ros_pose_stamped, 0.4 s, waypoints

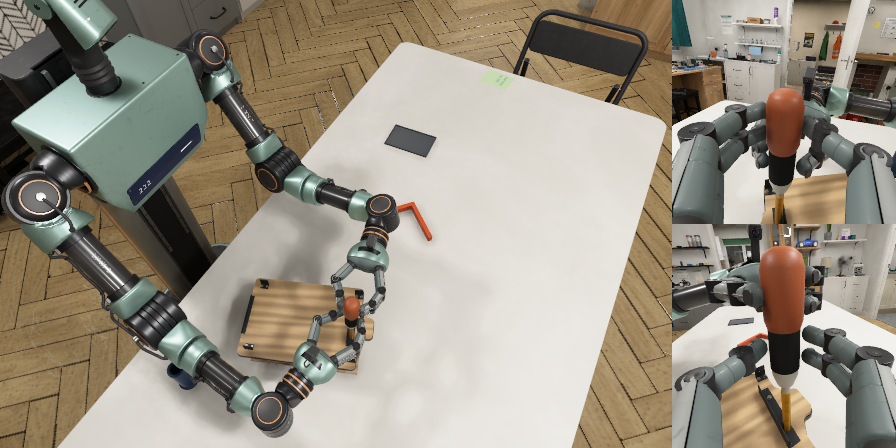R 640 -75 207, 13 99 -2, 99 -13 0, 31, tips 0 -24 145, 12 24 146, -12 24 146. L 641 -59 254, 21 -98 0, -98 -21 3, 27, tips 0 23 145, 12 -22 146, -12 -22 146. Base. Camera 833 -365 1088, -32 46 -83, 86 51 -5
right_pose: {position: {x: 0.6400, y: -0.0748, z: 0.2071}, orientation: {x: -0.535, y: -0.471, z: -0.528, w: 0.461}}
right_gripper: {position: 0.0312}
right_thumb: {thumb_x: 0.0000, thumb_y: -0.0241, thumb_z: 0.1453}
right_index: {index_x: 0.0115, index_y: 0.0244, index_z: 0.1465}
right_middle: {middle_x: -0.0115, middle_y: 0.0239, middle_z: 0.1462}
left_pose: {position: {x: 0.6413, y: -0.0590, z: 0.2541}, orientation: {x: 0.555, y: -0.437, z: 0.545, w: 0.452}}
left_gripper: {position: 0.0274}
left_thumb: {thumb_x: 0.0000, thumb_y: 0.0229, thumb_z: 0.1445}
left_index: {index_x: 0.0115, index_y: -0.0216, index_z: 0.1461}
left_middle: {middle_x: -0.0115, middle_y: -0.0216, middle_z: 0.1459}
base: {forward: 0.0000, left: 0.0000, turn_left: 0.000}

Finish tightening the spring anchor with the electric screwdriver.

right_pose: {position: {x: 0.6407, y: -0.0737, z: 0.2103}, orientation: {x: -0.536, y: -0.471, z: -0.529, w: 0.460}}
right_gripper: {position: 0.0430}
right_thumb: {thumb_x: 0.0000, thumb_y: -0.0307, thumb_z: 0.1452}
right_index: {index_x: 0.0115, index_y: 0.0302, index_z: 0.1464}
right_middle: {middle_x: -0.0115, middle_y: 0.0302, middle_z: 0.1462}
left_pose: {position: {x: 0.6406, y: -0.0594, z: 0.2579}, orientation: {x: 0.554, y: -0.437, z: 0.545, w: 0.452}}
left_gripper: {position: 0.0126}
left_thumb: {thumb_x: 0.0000, thumb_y: -0.0085, thumb_z: 0.1293}
left_index: {index_x: 0.0115, index_y: 0.0043, index_z: 0.1354}
left_middle: {middle_x: -0.0115, middle_y: 0.0052, middle_z: 0.1340}
